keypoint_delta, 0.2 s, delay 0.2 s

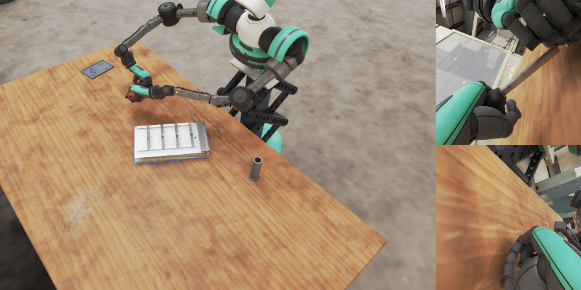R -313 1113 1367, -3 91 -41, 100 1 -5, 0, tips 17 40 106, 19 52 108, 7 45 66, -10 42 59, -21 40 54. L -359 1075 1225, -64 73 -26, 73 47 -49, 0, tips 35 -63 103, 20 -37 68, 6 -36 68, -9 -32 64, -22 -30 62. Base. Camera 1115, 4 74 67, 100 -6 0

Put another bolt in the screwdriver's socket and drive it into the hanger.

R500500500500499500500499500t500503499i501496498r500499500l500500500 L500502504501500499501500499t499498499i501492487m499490490r499490490l500491486 B500500500
